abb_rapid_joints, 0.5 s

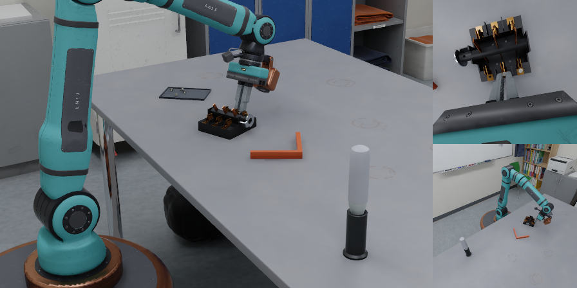R joints 27 6 111 -6 83 -15, 532 -267 47, -35 7 -94, 18 98 0, 7. Base. Camera -1161 -1178 764, 79 47 -40, 49 -87 -3
MoveAbsJ [27.0,5.7,111.2,-6.0,82.7,-15.0], vmax, fine, tool0;
g_MoveTo 6.8;
Set_base [0.0,0.0,0.0];

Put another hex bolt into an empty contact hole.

MoveAbsJ [27.1,5.8,111.5,-6.0,82.4,-15.1], vmax, fine, tool0;
g_MoveTo 4.1;
